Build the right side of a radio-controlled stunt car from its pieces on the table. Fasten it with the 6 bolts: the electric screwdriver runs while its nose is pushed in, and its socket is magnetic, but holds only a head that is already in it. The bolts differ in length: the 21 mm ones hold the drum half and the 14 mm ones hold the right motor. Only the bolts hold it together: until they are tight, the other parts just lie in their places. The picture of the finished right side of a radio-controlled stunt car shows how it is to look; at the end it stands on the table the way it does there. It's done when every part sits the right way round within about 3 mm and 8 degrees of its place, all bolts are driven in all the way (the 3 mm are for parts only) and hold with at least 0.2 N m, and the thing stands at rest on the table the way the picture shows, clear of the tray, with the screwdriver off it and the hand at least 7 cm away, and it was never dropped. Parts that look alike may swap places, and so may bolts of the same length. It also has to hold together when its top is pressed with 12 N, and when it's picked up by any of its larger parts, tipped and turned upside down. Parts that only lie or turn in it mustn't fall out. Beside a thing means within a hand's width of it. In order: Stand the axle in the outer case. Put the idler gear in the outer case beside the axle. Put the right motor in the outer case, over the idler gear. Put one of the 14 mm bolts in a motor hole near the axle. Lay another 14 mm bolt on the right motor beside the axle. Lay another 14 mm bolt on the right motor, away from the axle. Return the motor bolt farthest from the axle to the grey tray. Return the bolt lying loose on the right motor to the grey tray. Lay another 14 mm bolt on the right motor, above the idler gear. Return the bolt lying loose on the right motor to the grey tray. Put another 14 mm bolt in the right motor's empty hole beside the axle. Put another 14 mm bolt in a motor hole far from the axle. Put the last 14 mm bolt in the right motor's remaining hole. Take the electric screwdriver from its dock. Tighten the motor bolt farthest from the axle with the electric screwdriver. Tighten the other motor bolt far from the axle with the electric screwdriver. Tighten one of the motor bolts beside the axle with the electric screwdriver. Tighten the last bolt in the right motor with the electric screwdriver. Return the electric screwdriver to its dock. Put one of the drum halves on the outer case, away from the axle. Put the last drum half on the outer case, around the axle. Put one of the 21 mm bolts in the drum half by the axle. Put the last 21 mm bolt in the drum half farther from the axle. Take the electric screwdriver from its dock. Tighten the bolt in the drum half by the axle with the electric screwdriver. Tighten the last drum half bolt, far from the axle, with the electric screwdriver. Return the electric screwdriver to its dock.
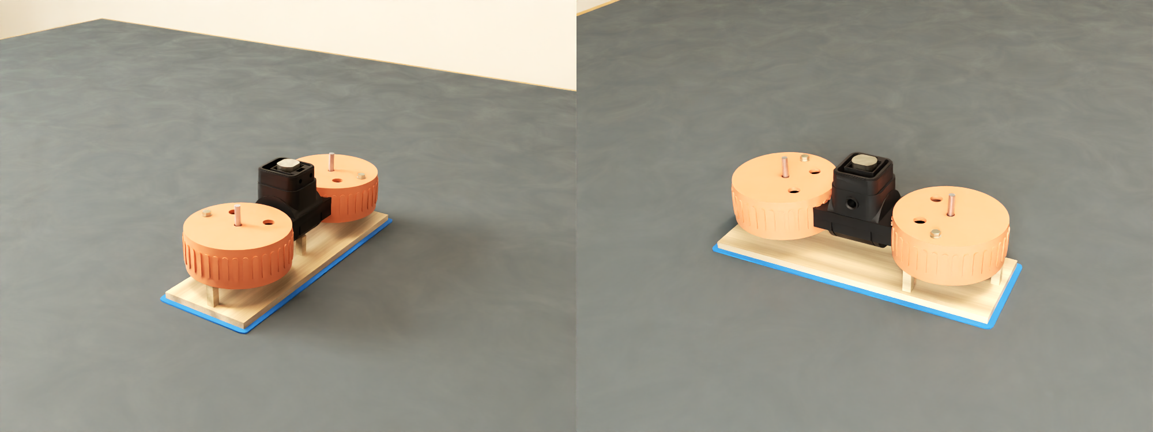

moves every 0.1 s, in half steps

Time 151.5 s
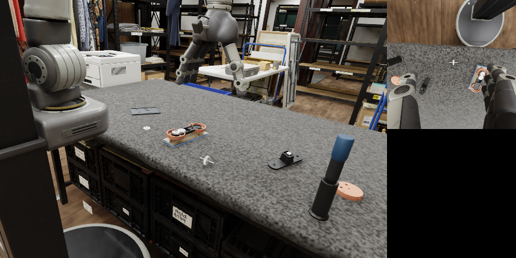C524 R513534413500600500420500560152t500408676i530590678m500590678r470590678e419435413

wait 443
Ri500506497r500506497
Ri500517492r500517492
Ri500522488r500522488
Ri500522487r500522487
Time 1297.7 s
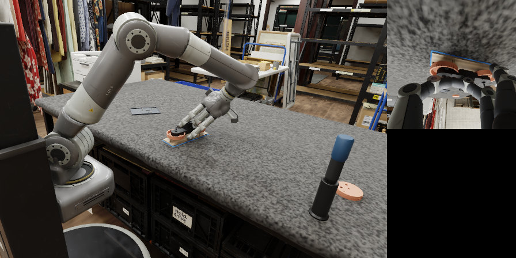C524 R509593481449580532447500415000t500489658i530594676m500508660r470595676e460509418

R497504501
R497506501
R497506501
hold
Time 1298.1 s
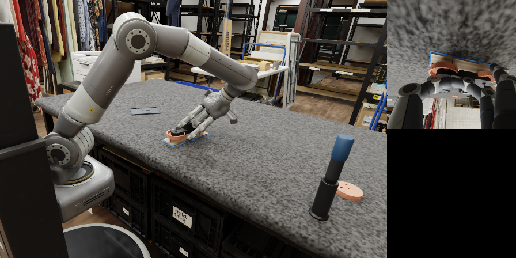C524 R509594481449580532447500415000t500489658i530594676m500508660r470595676e460509418

hold
R500500500
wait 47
R500502500
hold
hold
hold
hold
hold
hold
hold
hold
hold
hold
hold
hold
R500502500
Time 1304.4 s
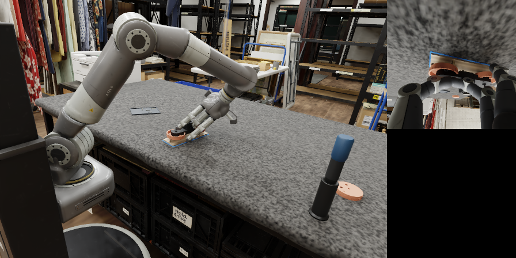C524 R509594481449580532447500415000t500489658i530594676m500508660r470595676e460509418

R499502502
hold
hold
R500500500
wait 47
R501502498
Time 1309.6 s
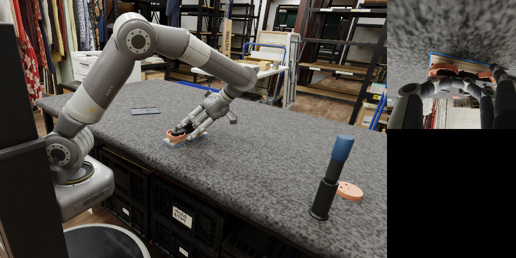C524 R509595481449580532447500415000t500489658i530594676m500508660r470595676e460509418

hold
hold
hold
hold
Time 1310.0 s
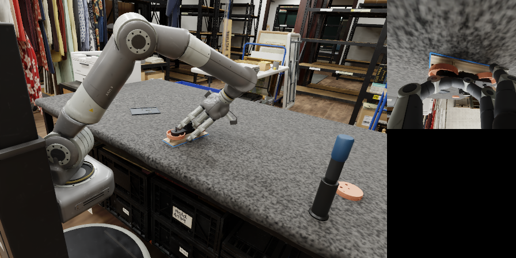C524 R509595481449580532447500415000t500489658i530594676m500508660r470595676e460509418

hold
hold
hold
hold
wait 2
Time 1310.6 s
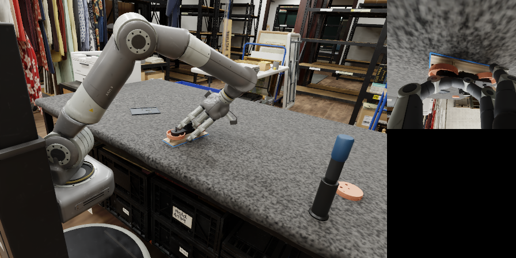C524 R509595481449580532447500415000t500489658i530594676m500508660r470595676e460509418

hold
hold
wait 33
R500500500502500501500
R500500500503500504500
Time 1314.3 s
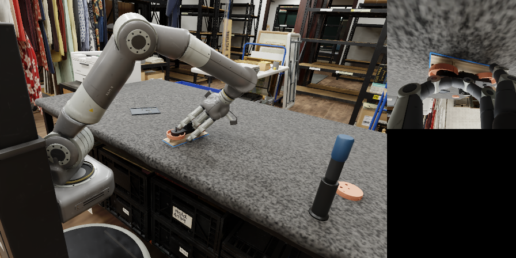C524 R509595481448579533447501415000t500489658i530594676m500508660r470595676e460509418

R502500501502500505500e514508492
R503502499503500506500
R503502499505500507500
R503502499505500507500
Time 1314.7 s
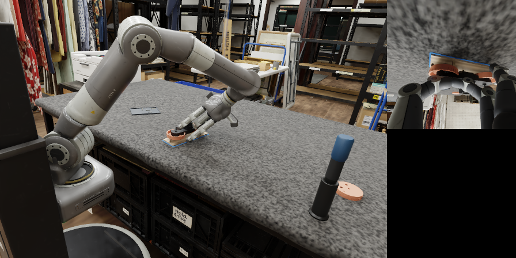C524 R509595481444575535447500415000t500489658i530594676m500507660r470595676e463511416

R503502499505500507500
R500502500505500507500
R500502500503500506500
R500502500503500506500
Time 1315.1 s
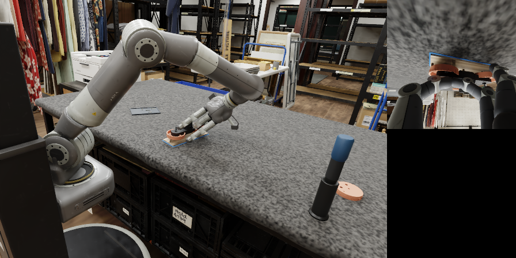C524 R509595481441571537447500415000t500489658i530594676m500507660r470595676e466513415

R500502500
hold
hold
hold
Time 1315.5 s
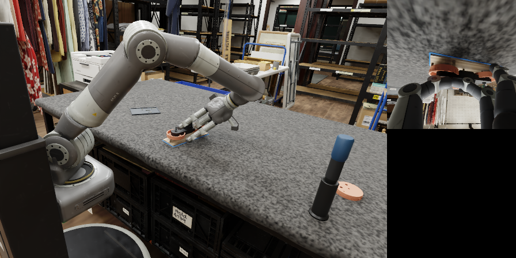C524 R509595481440570538447500415000t500489658i530594676m500507660r470595676e467513415

hold
hold
hold
hold
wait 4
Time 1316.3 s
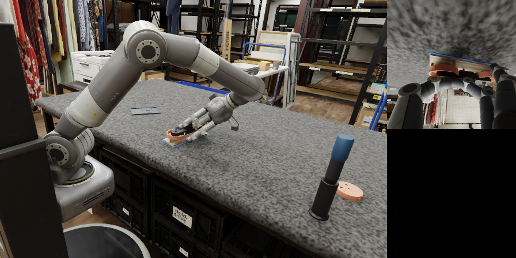C524 R509595481440570538447500415000t500489658i530594676m500507660r470595676e467513415

hold
hold
hold
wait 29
Rt500505497m500491495
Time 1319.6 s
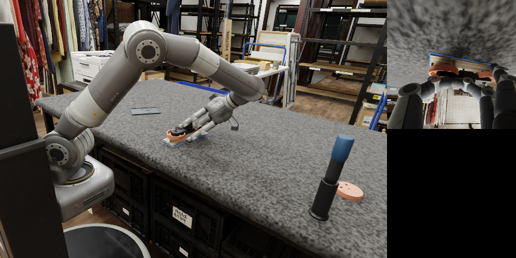C524 R509595481440570538447500415000t500489658i530594676m500507660r470595676e467513415

Rt500501500m500499500
Rt500499500m500501500
Rt500497500m500503500
Rt500495500m500504500
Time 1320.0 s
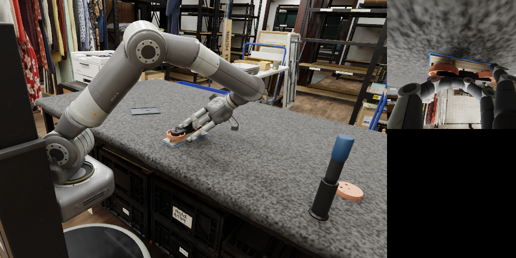C524 R509595481440570538447500415000t500488658i530594676m500509660r470595676e467513415

Rm500504500
Rt500495501
Rt500496501
Rt500496501
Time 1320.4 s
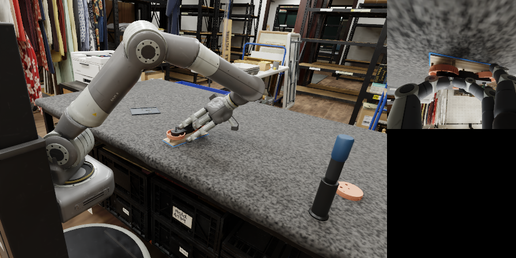C524 R509595481440571538447500415004t500484658i530594676m500512660r470595676e467513415

hold
hold
hold
hold
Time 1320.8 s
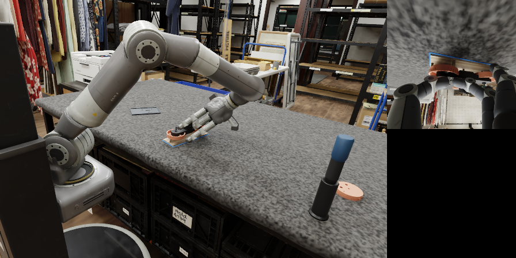C524 R509595481440571538447500415006t500483658i530594676m500512660r470595676e467513415

R500498500
R500494500499500497500t500499502
R500488500497500494500t500500501i500502499m500501500r500502499
R500484500493500492500t500502500i500515492r500515492
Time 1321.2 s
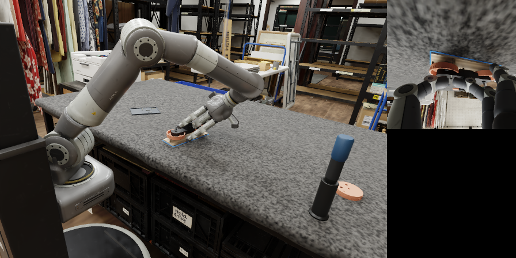C524 R509593481442573536447500415007t500482659i530596676m500512660r470596676e465512415

R502482501492500489500i500520489r500517491
R503482499493500487500t500502499i500520488r500516490
R501486498494500490500i500515489r500515489
R500492500495500493500i500510492r500513490
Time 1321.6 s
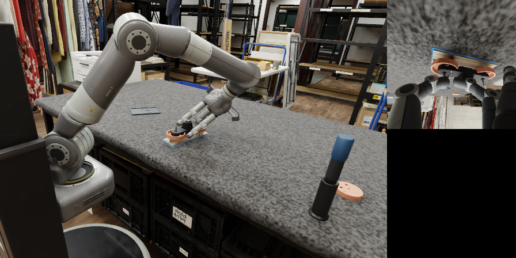C524 R510590481448579533447500415005t500484658i530619662m500513660r470618663e460509417

Ri500507494
hold
Rr500502498
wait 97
R500498500
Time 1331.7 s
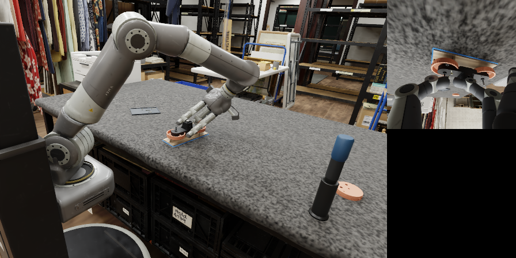C524 R510590481449580532447500415005t500484658i530624657m500513660r470624657e459508417

R500494500500498500500
R499490502500496500500
R496486507498490499500
R492482511497482496500
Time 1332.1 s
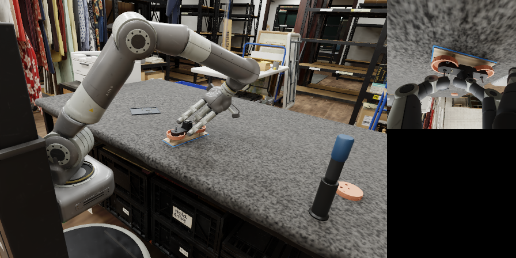C524 R510588481448580530451500413005t500484658i530624657m500513660r470625657e460509418

R487482516498470495500
R482482520497460494500
R477486529496452491500
R473488533497444489500
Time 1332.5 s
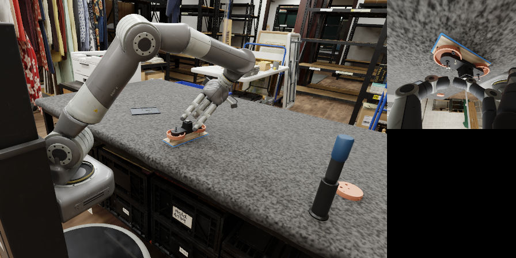C524 R506584485447584513477500403005t500484658i530624657m500513660r470625657e461510423

R470490534497440489500e509512533
R471494532499438490500
R469494531501438489500
R466492534502438488500
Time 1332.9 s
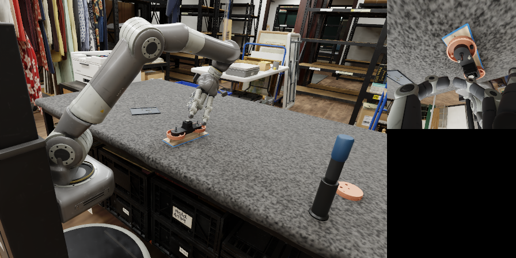C524 R499582492454588489524500403005t500484658i530624657m500513660r470625657e462512430

R464492533502438488500
R466494534504440489500
R468496533508440490500e479490514
R469500531508438490500
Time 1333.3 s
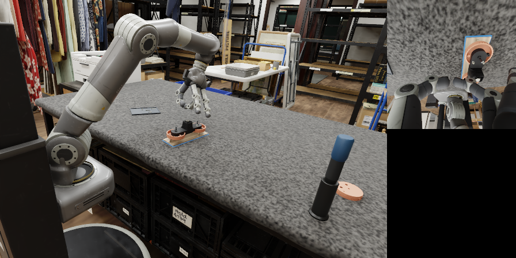C524 R492581499471592474566500425005t500484658i530624657m500513660r470625657e457510435

R468502528508438490500
R468502530509440491500
R468500528512440495500
R468502530512440495500e476484489
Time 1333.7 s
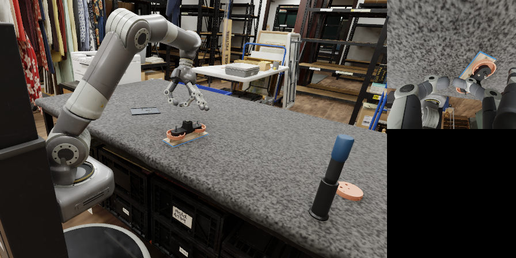C524 R486582505490595471593499464005t500484658i530624657m500513660r470625657e450506436

R466502529512440495500
R468502528513440498500
R469502527513438501500
R470502525512440502500
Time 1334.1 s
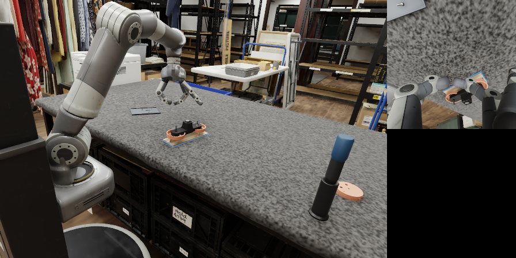C524 R479583511504598479599499511005t500484658i530624657m500513660r470625657e445503434

R471502528512440502500e486490481
R472502530512440502500
R471502528511440504500
R470502529511440508500
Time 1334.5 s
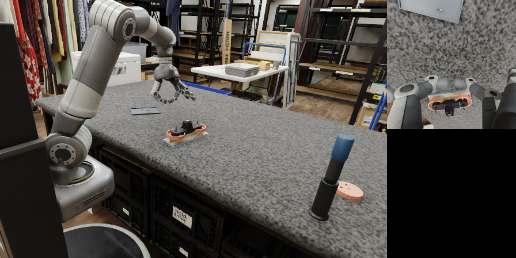C524 R473583518509599491583498555005t500484658i530624657m500513660r470625657e442501430

R475502529510440510500e512502486
R475502529509440509500
R471504528509440509500
R471504528508438511500e534516496
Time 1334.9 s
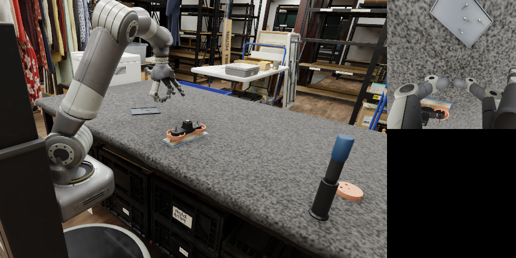C524 R467584525504600501549498587005t500484658i530624657m500513660r470625657e445502429

R471504528505438512500
R475506529505440512500
R472506530502440513500
R475506529502440513500
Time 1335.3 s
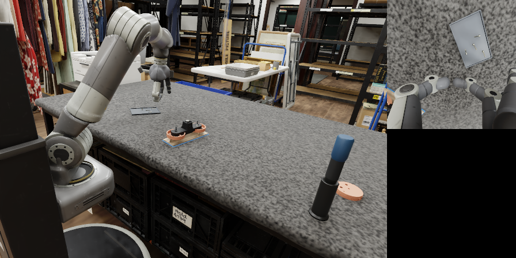C524 R460585531493600503503497600005t500484658i530624657m500513660r470625657e455507432

R476506532500440512500e545538538
R474506531498438512500
R471508532496438511500
R471510532496440511500
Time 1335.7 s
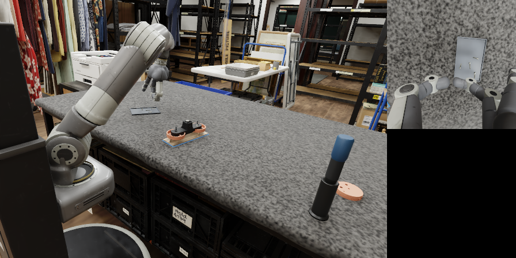C524 R454587538484599497457496590005t500484658i530624657m500513660r470625657e463516442

R469512531494440511500
R471514532492440510500
R468514533492438507500
R470514534492438507500e481538581
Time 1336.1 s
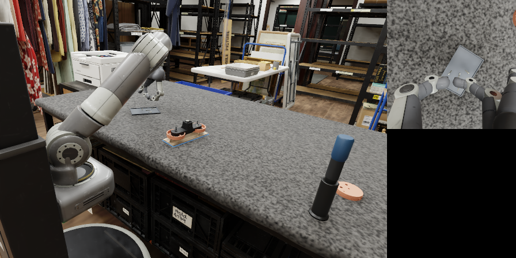C524 R447589545481597483421495561005t500484658i530624657m500513660r470625657e462523458

R470514534490438506500
R469516531488438505500
R468516530489440503500
R471518528490444501500
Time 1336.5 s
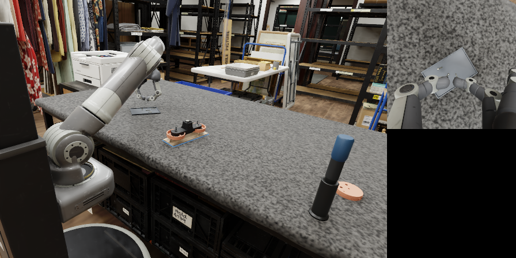C524 R441593552488594468402494518005t500484658i530624657m500513660r470625657e453531475

R476518523491452500500
R480520521492460498500
R485518515494470499500
R490516510496480498500
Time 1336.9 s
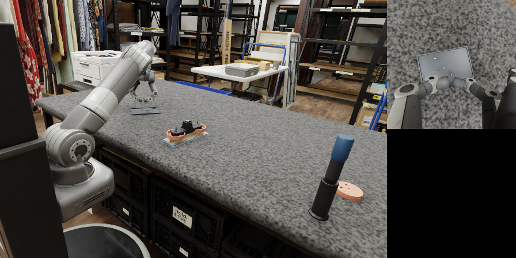C524 R436597556499592460401494488005t500484658i530624657m500513660r470625657e443535485

R495514504500490500500
R499510502500496500500
hold
hold
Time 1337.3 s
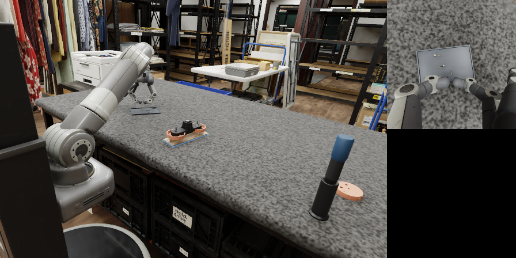C524 R436599557502591460402494483005t500484658i530624657m500513660r470625657e442536486

hold
hold
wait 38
R501502498
R500504496
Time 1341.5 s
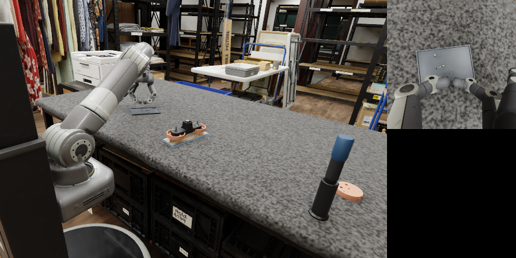C524 R436599557502592460402494483005t500484658i530624657m500513660r470625657e443536486

R502508492e517502493
R502512488
R504518484
R501518485
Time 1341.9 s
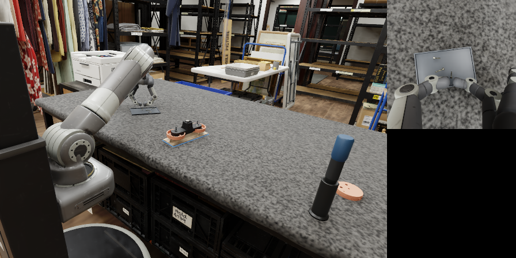C524 R436602554502592460402494483005t500484658i530624657m500513660r470625657e447535484

R502516488
R500512491
R501508494
R502506496
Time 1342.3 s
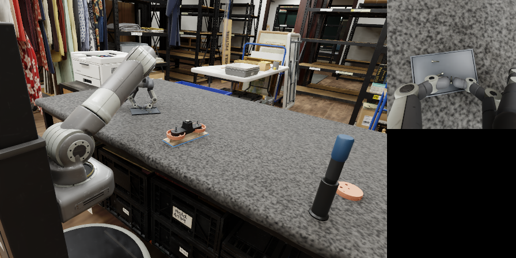C524 R437605552502592460402494483005t500484658i530624657m500513660r470625657e449535482

hold
hold
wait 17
R498500499
hold
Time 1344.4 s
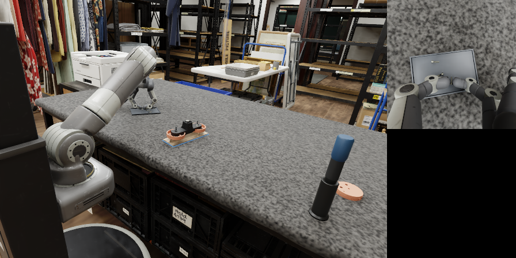C524 R436605552502592460402494483005t500484658i530624657m500513660r470625657e449535482

hold
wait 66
Rt500505500m500494500
hold
Rt500505500
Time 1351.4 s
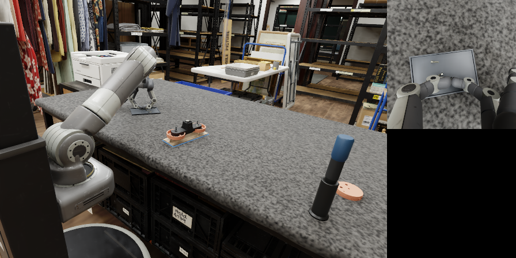C524 R436605552502592460402494483000t500488658i530624657m500509661r470625657e449535482

Rt500500499m500499499
Rt500502498i500498502m500495497r500498502
Rt500503498i500493506m500493496r500494505
Rt500504498m500492496r500493506
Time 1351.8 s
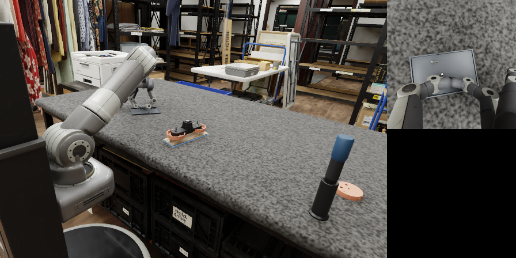C524 R436605552502592460402494483000t500488657i530620661m500507660r470621660e449535482

Ri500492506r500492506
Ri500492506r500492506
R500500500i500492506r500492506
R500498500t500507496i500492505m500489493r500492506
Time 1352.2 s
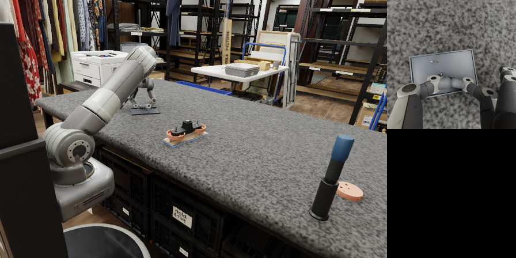C524 R436605552501592460402494483000t500488658i530611668m500507660r470616664e449535482

R499496502t500509495i500492505m500485491r500492505
R501490507i500493504r500492505
R499484513i500493504r500492505
R499480518i500494503m500485490r500492505
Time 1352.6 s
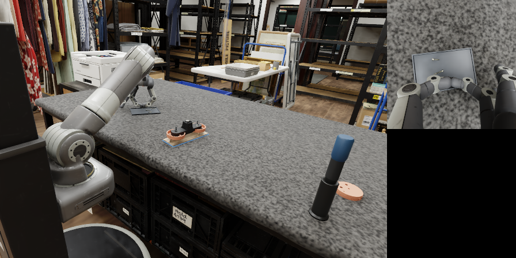C524 R436602554501592460402494483000t500488658i530602673m500507660r470607669e447535483

R499478518t500510494i500495502r500492505
R499482513i500496502r500492505
R497488510i500496502r500491504
hold
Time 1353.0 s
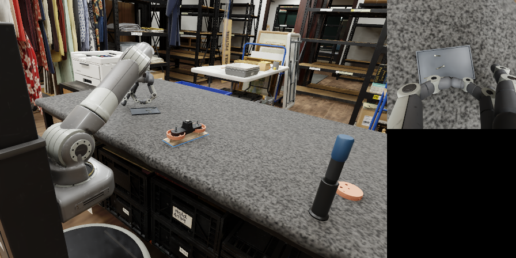C524 R436599557502592460402494483000t500488658i530597676m500507660r470597675e443536486

Ri500497501r500496502
R500500500
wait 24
Rt500509494
hold
hold
hold
hold
hold
hold
hold
hold
hold
hold
hold
hold
hold
hold
hold
hold
hold
R501496498
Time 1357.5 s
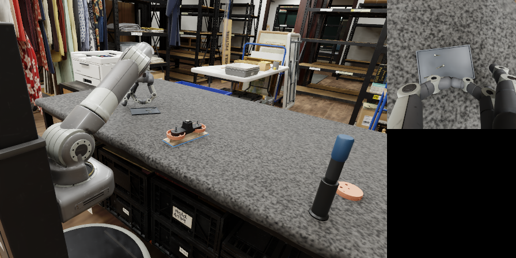C524 R436599557502592460402494483000t500488658i530594677m500507660r470595676e443536486

R501494498500504500500
R505488496502510501500
R509486491504516500500
R510482485504524500500
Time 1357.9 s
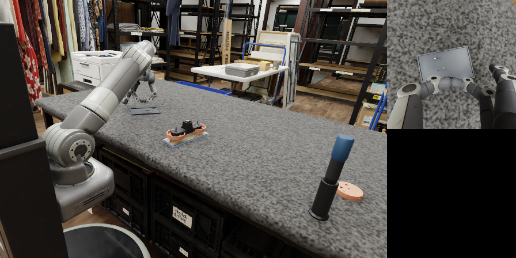C524 R437596556498592462400495492000t500488658i530594677m500507660r470595676e445534484

R512480482504530500500e532488470
R514480478507536499500
R516480475507542499500
R514480474507546499500
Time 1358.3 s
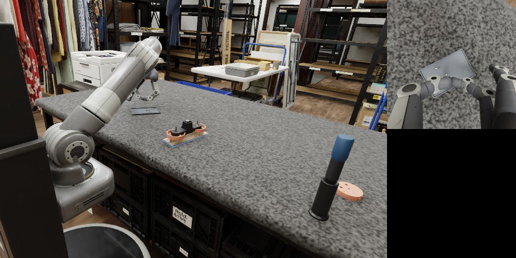C524 R440592551489594468402495521000t500488658i530594676m500507660r470595676e452530476

R516482475507546499500
R517480473507544499500e538480443
R516482475506544497500
R515482476506546497500
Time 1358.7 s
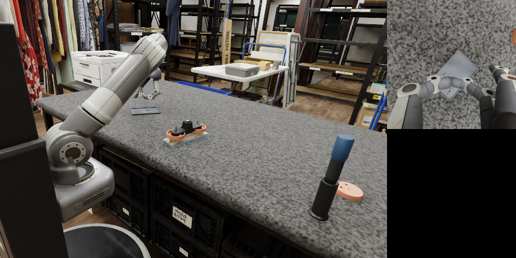C524 R443588545482596479415496553000t500488658i530594676m500507660r470595676e460525463

R513480475506546497500
R516480475505546496500e514474441
R516482475505544496500
R516482475506544494500
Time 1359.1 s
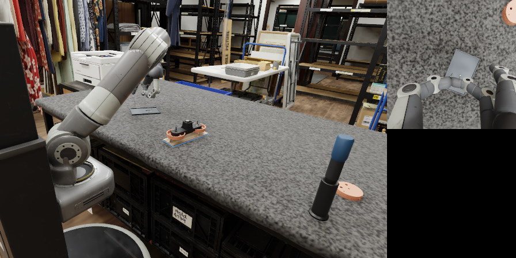C524 R447584540480597490439496579000t500488658i530594676m500507660r470595676e463519450

R514482474504544493500
R513482475503544495500
R513484475503544495500e486474451
R514488474502546492500
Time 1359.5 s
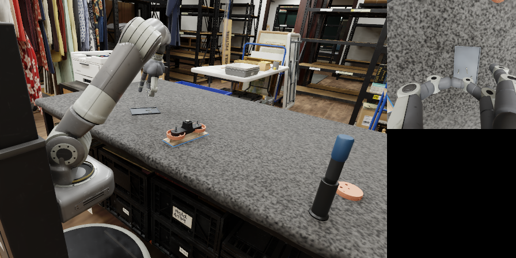C524 R450580535483599499469496595000t500488658i530594676m500507660r470595676e460512438

R514490474501546494500
R514492474499544493500
R514494474499544493500
R513496477499544493500e464476469
